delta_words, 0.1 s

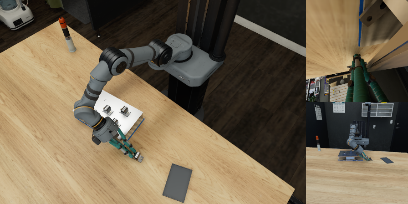R -102 1055 438, 61 72 -33, 8 35 93, 17. Base. Camera 1080, 0 83 56, 100 0 0

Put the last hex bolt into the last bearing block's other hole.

R up 2 open 1 B500500500
